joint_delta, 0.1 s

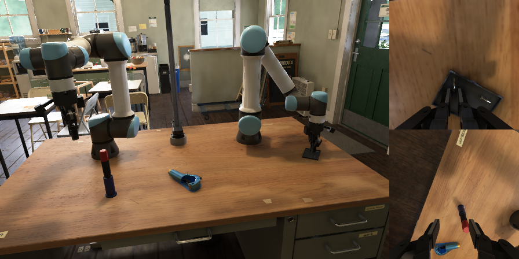R joints -13 -2 95 92 90 53, 553 -398 330, 1 0 -100, -91 -41 0, 54. L joints -71 0 144 144 90 10, 295 692 28, 0 0 -100, 99 -16 0, 11. Camera 1472 -83 659, -92 12 -37, 14 99 -4

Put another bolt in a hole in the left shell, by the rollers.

L500500500500500500489
